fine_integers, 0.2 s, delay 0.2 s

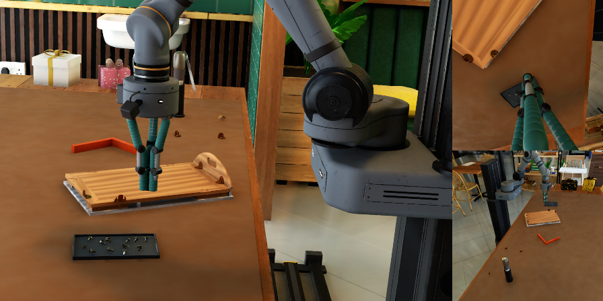R 467 35 90, -1 0 -100, -91 -42 0, 5. Base. Camera 340 1294 528, -1 -96 -28, -100 -1 6
46686,3479,9007,26445,-16933,-102,490,0,0,0

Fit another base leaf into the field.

53758,-3521,9059,22834,-21649,-90,498,1,-2,0
